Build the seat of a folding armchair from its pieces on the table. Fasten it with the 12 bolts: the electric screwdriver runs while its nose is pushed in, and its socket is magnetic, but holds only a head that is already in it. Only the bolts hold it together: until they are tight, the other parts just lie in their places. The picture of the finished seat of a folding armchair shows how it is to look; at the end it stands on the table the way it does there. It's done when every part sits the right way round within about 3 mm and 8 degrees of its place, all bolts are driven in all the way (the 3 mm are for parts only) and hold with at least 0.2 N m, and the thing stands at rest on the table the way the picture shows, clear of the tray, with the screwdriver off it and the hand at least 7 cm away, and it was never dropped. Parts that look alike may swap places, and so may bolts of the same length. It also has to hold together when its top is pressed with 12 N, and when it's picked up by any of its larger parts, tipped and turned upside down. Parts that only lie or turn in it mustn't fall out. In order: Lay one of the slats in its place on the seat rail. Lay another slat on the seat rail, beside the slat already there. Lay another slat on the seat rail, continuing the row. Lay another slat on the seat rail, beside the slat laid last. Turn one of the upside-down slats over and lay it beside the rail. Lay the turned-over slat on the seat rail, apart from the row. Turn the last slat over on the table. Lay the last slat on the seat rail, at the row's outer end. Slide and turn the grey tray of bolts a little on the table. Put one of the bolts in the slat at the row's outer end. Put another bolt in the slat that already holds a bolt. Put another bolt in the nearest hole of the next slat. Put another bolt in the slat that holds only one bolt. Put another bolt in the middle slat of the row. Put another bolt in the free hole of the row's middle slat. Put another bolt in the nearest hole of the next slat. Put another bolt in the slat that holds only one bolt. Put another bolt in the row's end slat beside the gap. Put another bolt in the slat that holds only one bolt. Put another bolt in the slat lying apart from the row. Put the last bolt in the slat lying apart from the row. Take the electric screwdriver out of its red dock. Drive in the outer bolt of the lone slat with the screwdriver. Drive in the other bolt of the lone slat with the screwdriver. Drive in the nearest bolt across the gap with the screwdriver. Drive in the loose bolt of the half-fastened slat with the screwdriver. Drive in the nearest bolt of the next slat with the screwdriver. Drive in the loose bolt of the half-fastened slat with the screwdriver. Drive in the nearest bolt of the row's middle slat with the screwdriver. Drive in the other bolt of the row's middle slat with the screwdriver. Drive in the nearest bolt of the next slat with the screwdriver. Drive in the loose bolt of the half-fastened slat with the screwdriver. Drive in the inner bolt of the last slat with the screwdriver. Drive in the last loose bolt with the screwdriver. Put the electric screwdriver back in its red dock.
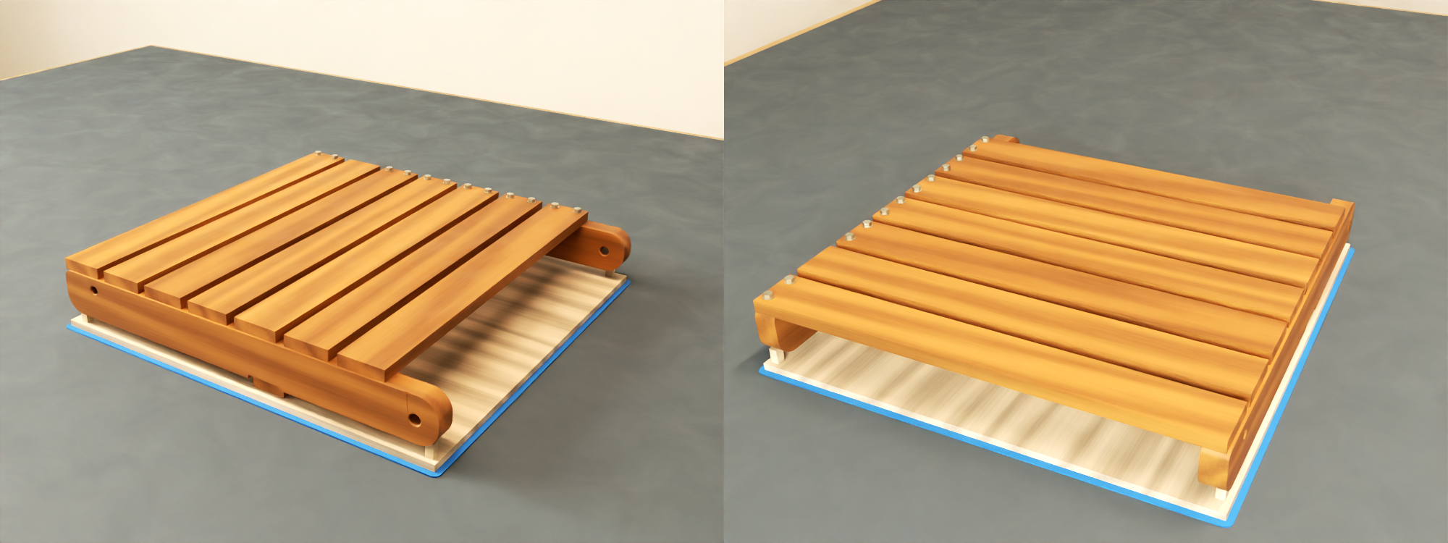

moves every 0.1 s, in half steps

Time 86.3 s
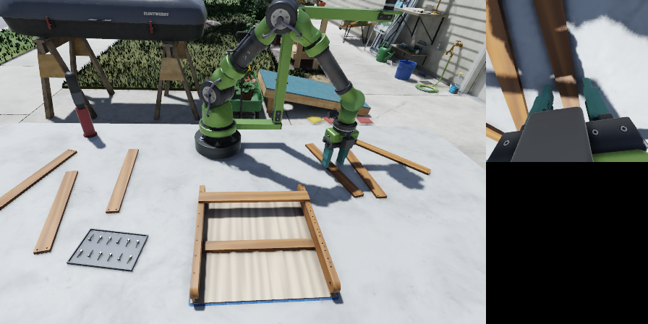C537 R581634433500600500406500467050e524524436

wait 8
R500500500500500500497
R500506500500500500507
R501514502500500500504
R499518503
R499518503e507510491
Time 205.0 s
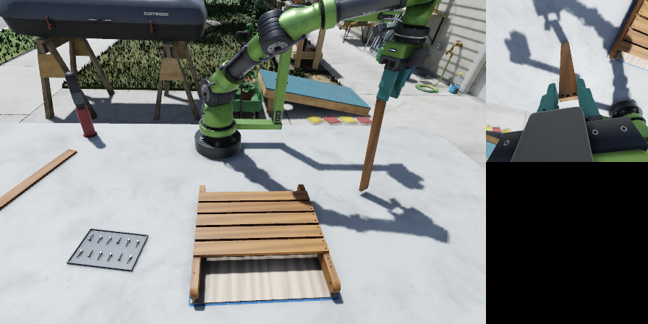C537 R592562410501600499415501447033e518531417

R500466496505500502500
R501486497501500502500
hold
hold
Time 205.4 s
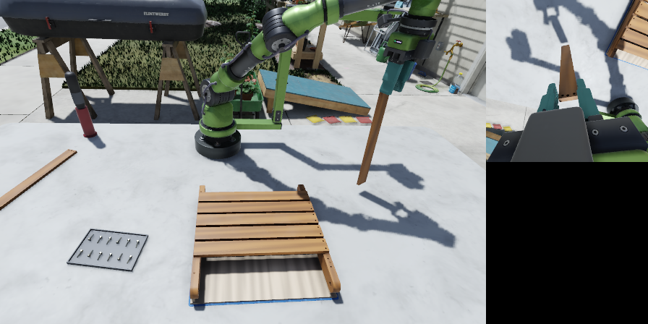C537 R592559409500600500416500446033e521531420

hold
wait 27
R496494502500500500497
R490486502503498501508
R469480504503494503500
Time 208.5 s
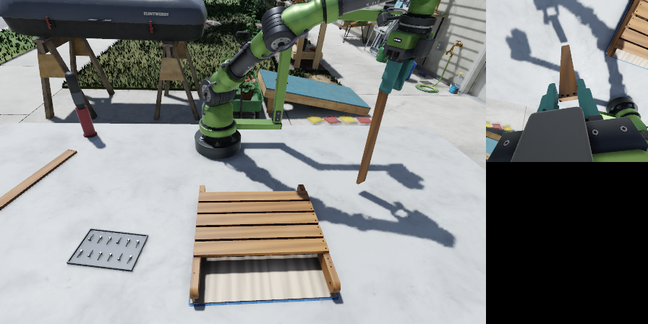C537 R591558410500600501416500446033e520530421

R442476507506488504500e450476489
R419476508509484505500
R404482508510480509500
R398488510511476511500e416468496
